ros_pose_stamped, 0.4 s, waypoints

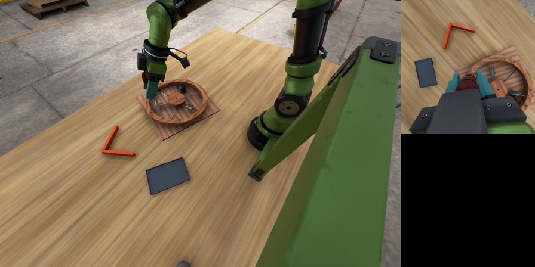R 405 238 202, 23 34 -91, 85 -53 1, 39. Camera 23 444 534, 34 -44 -83, -79 -61 0
pose: {position: {x: 0.4049, y: 0.2380, z: 0.2019}, orientation: {x: -0.855, y: -0.474, z: -0.189, w: 0.096}}
gripper: {position: 0.0392}

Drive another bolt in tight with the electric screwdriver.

pose: {position: {x: 0.4034, y: 0.2358, z: 0.1855}, orientation: {x: -0.855, y: -0.474, z: -0.189, w: 0.097}}
gripper: {position: 0.0295}
